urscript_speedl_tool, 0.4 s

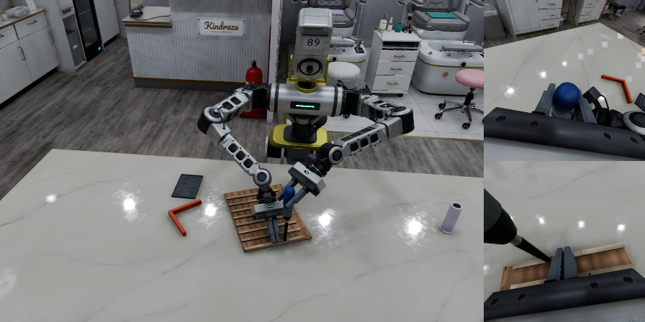R 114 909 867, 19 67 -71, -97 0 -26, 2. L 136 741 866, -70 53 -48, -56 0 83, 34. Base. Camera 940, 0 57 82, 100 0 0

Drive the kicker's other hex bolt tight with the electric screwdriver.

speedl(in_tool([0.000, 0.000, 0.000, 0.00, 0.00, 0.00]), a=5) # right
rq_move(241) # right
speedl(in_tool([0.080, -0.019, 0.019, -0.01, 0.00, -0.01]), a=5) # left
rq_move(254) # left
set_base([0.000, 0.000, 0.000])
